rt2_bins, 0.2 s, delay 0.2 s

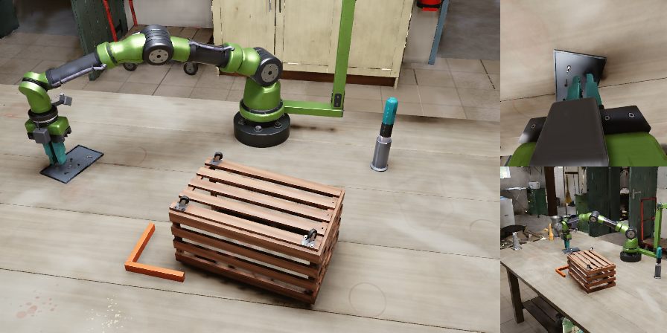R 266 -517 38, -1 0 -100, 1 -100 0, 13. Camera 1207 175 805, -78 -14 -61, -16 99 -1

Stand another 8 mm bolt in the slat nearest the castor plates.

0 131 127 125 128 128 159 223
